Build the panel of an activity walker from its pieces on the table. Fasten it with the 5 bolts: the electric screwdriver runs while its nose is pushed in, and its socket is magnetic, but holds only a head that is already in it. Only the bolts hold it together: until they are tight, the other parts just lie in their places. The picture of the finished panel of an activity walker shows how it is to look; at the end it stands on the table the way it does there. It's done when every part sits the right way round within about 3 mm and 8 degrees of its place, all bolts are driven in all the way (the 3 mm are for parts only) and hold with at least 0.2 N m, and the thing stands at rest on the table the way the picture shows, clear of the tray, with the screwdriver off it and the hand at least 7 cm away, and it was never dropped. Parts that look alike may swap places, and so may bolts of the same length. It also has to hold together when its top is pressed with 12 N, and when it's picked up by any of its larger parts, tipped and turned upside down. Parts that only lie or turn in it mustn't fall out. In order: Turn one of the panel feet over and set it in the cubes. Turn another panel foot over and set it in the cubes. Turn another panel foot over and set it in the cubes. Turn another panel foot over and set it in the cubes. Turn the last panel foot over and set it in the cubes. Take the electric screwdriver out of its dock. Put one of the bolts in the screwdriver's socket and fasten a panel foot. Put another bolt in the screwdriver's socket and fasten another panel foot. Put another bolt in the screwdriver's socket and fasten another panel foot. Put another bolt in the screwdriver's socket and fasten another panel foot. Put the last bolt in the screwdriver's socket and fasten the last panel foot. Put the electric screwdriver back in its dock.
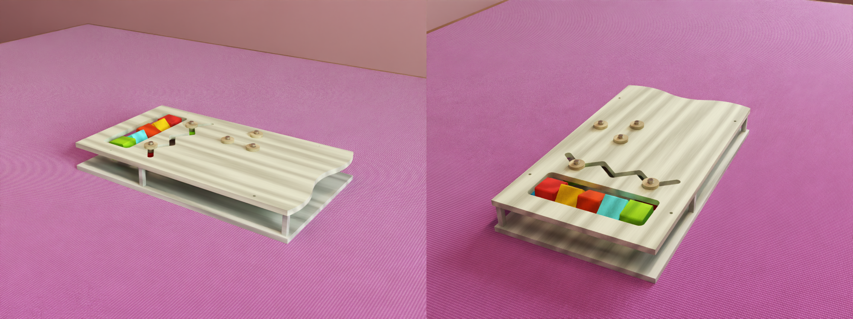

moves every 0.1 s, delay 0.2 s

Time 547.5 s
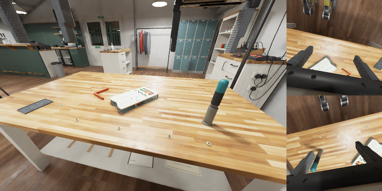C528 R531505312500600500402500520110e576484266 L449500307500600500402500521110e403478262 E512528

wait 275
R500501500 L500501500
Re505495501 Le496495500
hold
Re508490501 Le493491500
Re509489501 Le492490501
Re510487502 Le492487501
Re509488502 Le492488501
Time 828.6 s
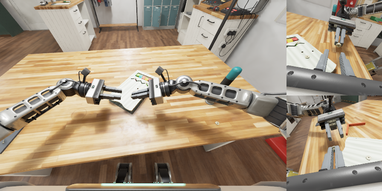C550 R485585321402522501502502600007e599566280 L475585323599515501502498400030e386570259 E500550

R498499499502499513500 L504499496501501491500
R498499499501500506500 L502499498500500496497
L501500500500500499500
hold
hold
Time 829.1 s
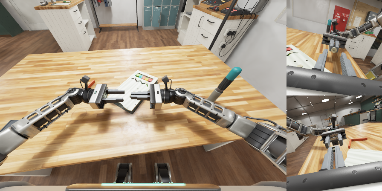C550 R485585321400500501501500600007e593579272 L477584321600499500500500400032e390576257 E500550

hold
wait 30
L502500500500500500503
L506500499
L510501499500500500494
L512500500
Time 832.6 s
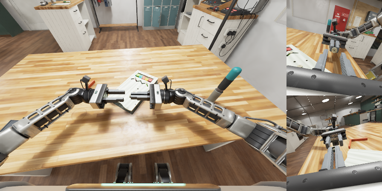C550 R484585321400500501501500600007e593579272 L478585321600500500500500400035e391576257 E500550

L512500500500500500492
L510500500
L507499500
L504499500
L502500500
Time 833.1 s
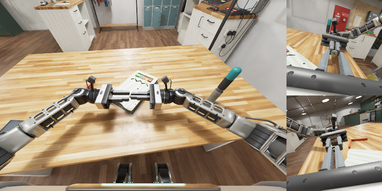C550 R484585321400500501501500600007e593579272 L483585321600500500500500400025e393578259 E500550

hold
L500500500500500500503
L500500500500500500475
hold
hold
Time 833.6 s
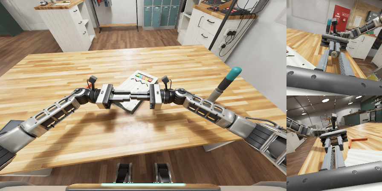C550 R484585321400500501501500600007e593579272 L484585321600500500500500400024e393578259 E500550

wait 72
R500500500500500500515
R500500500500500500511
hold
hold
R503500500 L498500500
